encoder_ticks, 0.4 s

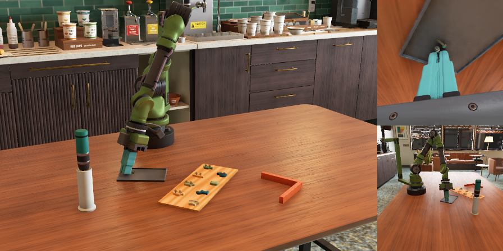R joints 24 29 -53 138 39 14 6, 43 -324 20, -17 -29 -94, 85 -52 1, 2. Camera 664 -1599 605, -29 91 -30, 95 31 0
2324,2383,1442,3624,2487,2212,2121,2

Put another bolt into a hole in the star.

2275,2382,1394,3621,2460,2242,2138,0
